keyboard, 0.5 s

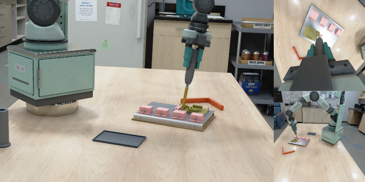R 212 300 1633, -13 99 -9, -93 -15 -32, 31. Camera 502, 1 24 97, 100 -4 0

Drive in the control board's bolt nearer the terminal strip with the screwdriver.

> a15 r1 s12 i4 l5 x31
